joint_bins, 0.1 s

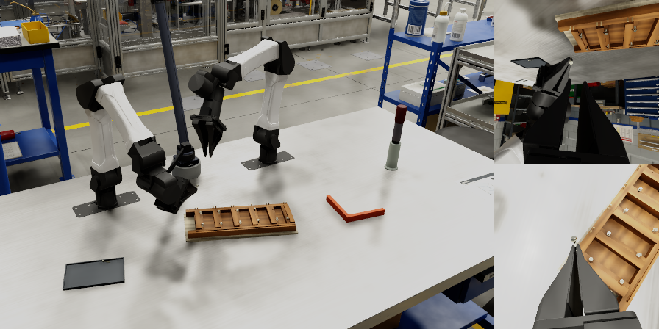R joints 13 0 128 51 45 77, 264 -97 102, -15 69 -70, 91 37 18, 2. L joints 75 -11 111 40 111 17, 199 -16 170, 51 -48 -71, 74 66 8, 14. Camera 1417 -640 873, -75 47 -48, 52 85 2

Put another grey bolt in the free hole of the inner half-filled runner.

136 123 135 124 119 131 0 133 125 132 124 131 132 48
